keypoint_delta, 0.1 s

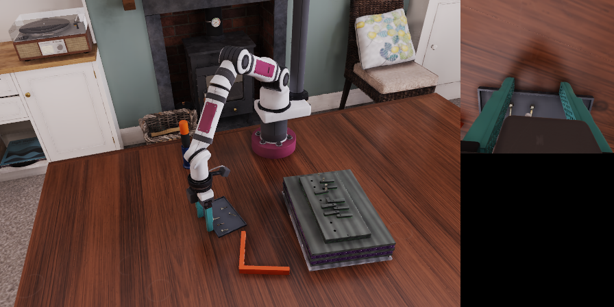R -120 829 797, -1 100 -1, -48 0 88, 56. Camera 1604, -3 59 81, 100 5 0

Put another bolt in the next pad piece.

R511500507502500500502500500
